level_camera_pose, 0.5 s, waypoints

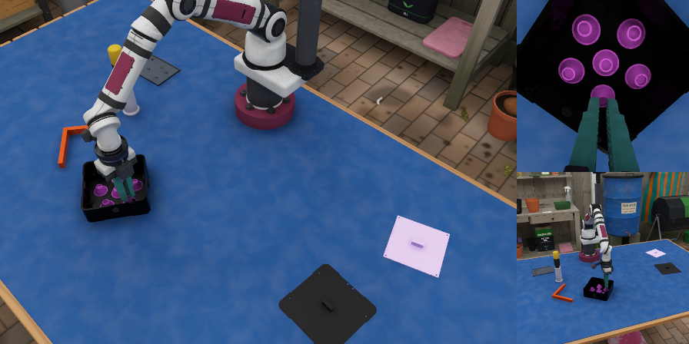R -315 923 706, 0 100 0, 69 0 73, 9. Camera 961, 0 77 64, 100 0 0
R421731426500600500569500573009

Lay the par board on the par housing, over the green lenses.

R421730426500600500569500573040
